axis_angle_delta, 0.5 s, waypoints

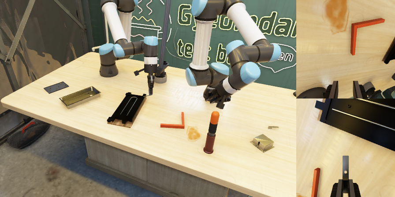R 390 100 150, 30 14 -94, -81 -48 -33, 7. L 421 444 200, -34 -51 -79, 30 -85 42, 22. Camera 1407 564 811, -76 -36 -54, -43 90 0

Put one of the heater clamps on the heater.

right position: -1.4 -9.4 -4.9; rotation: -0.51 0.47 -0.72 27.5; gripper: 0.0
left position: -5.4 10.9 -2.7; rotation: 0.30 0.22 0.93 28.6
